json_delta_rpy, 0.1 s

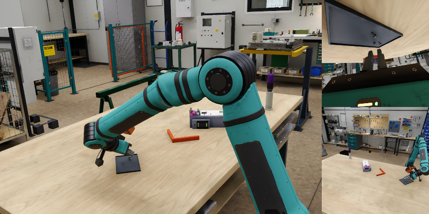R 744 -243 801, -9 -76 -64, 99 -11 -1, 13. Base. Camera 74 720 1361, 45 -84 -30, -89 -45 -5

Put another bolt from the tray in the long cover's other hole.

{"arm": {"position": {"x": -0.4, "y": -0.6, "z": -0.6}}}
